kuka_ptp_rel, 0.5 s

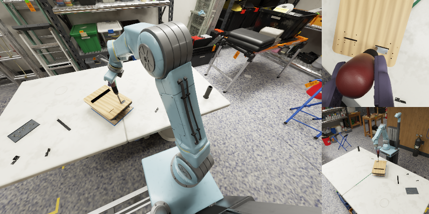R joints -21 23 -2 92 12 52 109, 580 248 290, 25 41 -88, 87 -48 2, 34. Torso joints 454. Base. Camera 11 159 675, 59 -21 -78, -34 -94 0

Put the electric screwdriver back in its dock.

PTP_REL {A1 -0.14, A2 -0.35, A3 -0.26, A4 -0.98, A5 -0.83, A6 1.47, A7 0.19}
GRIP(25.7)
